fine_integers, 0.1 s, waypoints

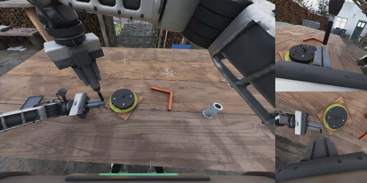R 344 151 246, 0 0 -100, 58 -81 0, 31. L 347 158 99, 17 -99 1, -99 -17 0, 2. Base. Head 0 50. Camera 117 0 452, 64 0 -77, 0 -100 0
34381,15091,24611,29894,9562,-79,3115,34699,15792,9876,13237,-11184,13393,180,0,0,0,-2,8737

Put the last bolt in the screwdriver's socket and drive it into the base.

34384,15126,24691,29954,9604,11,2116,34686,15797,9873,13197,-11187,13399,294,20,-21,-8,-40,8569
